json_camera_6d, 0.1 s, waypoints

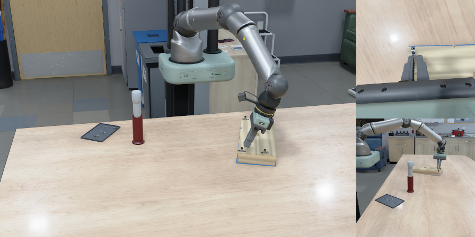R 239 83 1583, -36 84 40, 11 -39 91, 5. Base. Camera 771, 0 -92 -39
{"arm": {"position": [0.239, 0.083, 1.583], "rotation": [-0.927, -0.373, -0.044, 0.114, -0.390, 0.914], "gripper": 0.005}, "base": [0.000, 0.000, 0.000]}

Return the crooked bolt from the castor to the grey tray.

{"arm": {"position": [0.240, 0.080, 1.583], "rotation": [-0.932, -0.359, -0.038, 0.113, -0.391, 0.914], "gripper": 0.000}, "base": [0.000, 0.001, 0.000]}
